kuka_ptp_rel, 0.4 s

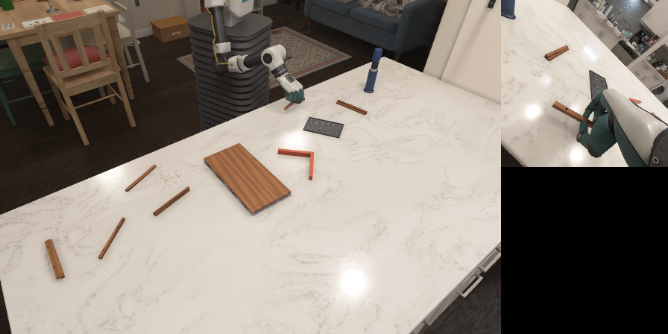R joints 16 14 106 7 -75 12, 531 -312 24, 8 -1 -100, 99 -14 8, 0, tips 18 36 106, 19 55 108, 6 44 64, -10 42 57, -22 41 52. Torso joints 276. Base. Camera 1088 -1506 832, -41 62 -67, 84 54 -1

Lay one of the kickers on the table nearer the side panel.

PTP_REL {A1 -1.41, A2 10.12, A3 0.17, A4 18.51, A5 3.41, A6 -10.38}
GRIP(0.4)
